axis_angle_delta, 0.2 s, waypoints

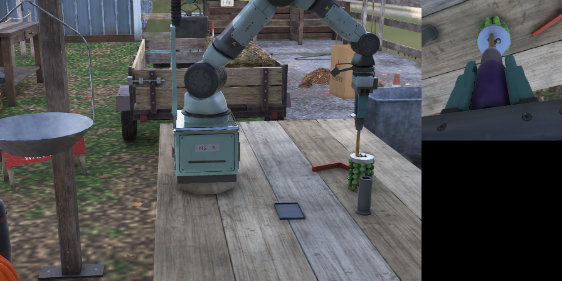R 499 -93 269, 1 0 -100, 12 99 0, 35. Camera -119 -1804 694, 7 96 -28, 100 -8 0

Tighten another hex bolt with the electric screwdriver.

position: -0.2 0.0 -0.6; rotation: -0.04 0.99 -0.13 0.5; gripper: 2.5
